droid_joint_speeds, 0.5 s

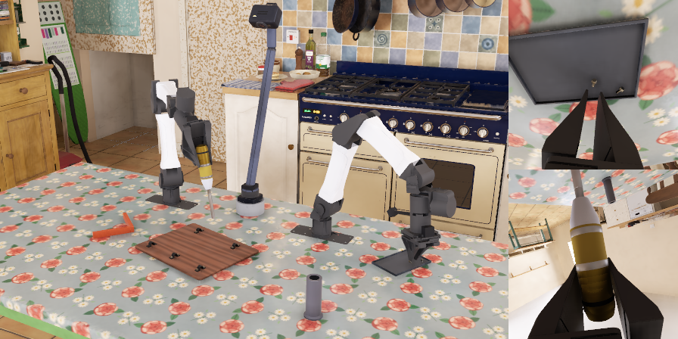R joints 48 -11 105 17 83 3, 330 35 1042, 53 77 -35, -80 59 8, 36. L joints -75 16 107 50 86 -30, 131 615 788, 9 11 -99, -71 71 1, 15. Camera 1764 1012 1600, -83 -47 -32, -49 87 -1

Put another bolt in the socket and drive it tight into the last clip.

[0.00, 0.00, 0.00, 0.00, 0.00, 0.00, 0.66, 0.00, 0.03, 0.00, -0.01, 0.02, 0.10, 0.85]
